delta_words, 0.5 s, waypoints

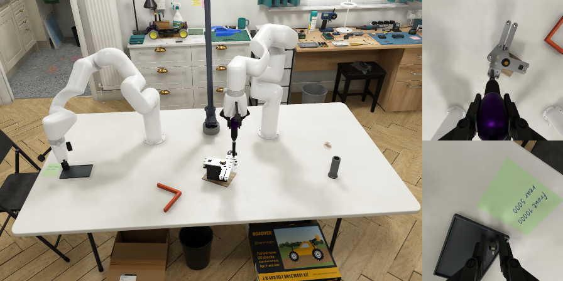R -764 1145 1425, 0 100 0, -51 0 86, 20. L 92 870 1370, -1 100 -2, -100 -1 -6, 35. Camera 1938, -1 58 82, 100 2 0

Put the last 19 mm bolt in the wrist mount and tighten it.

R tipaway 0 close 20 L up 1 close 35
